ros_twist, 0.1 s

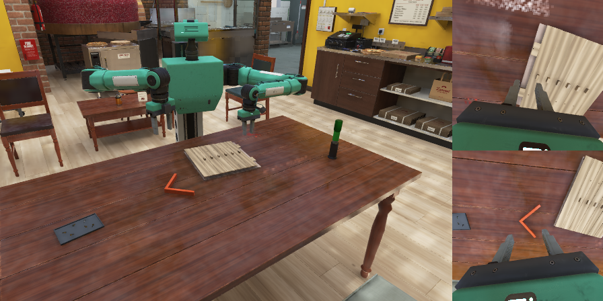R 633 -276 272, 0 0 -100, -50 87 0, 60. L 492 173 141, 0 -1 -100, 19 -98 1, 33. Base. Camera 1794 -426 747, -84 31 -45, 34 94 1

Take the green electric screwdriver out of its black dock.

right_twist: {linear: {x: 0.000, y: 0.000, z: 0.000}, angular: {x: 0.00, y: 0.00, z: 0.00}}
right_gripper: {position: 0.060}
left_twist: {linear: {x: 0.065, y: 0.170, z: 0.146}, angular: {x: -0.01, y: 0.00, z: 0.43}}
left_gripper: {position: 0.043}
cmd_vel: {linear: {x: 0.000, y: 0.000}, angular: {z: 0.00}}
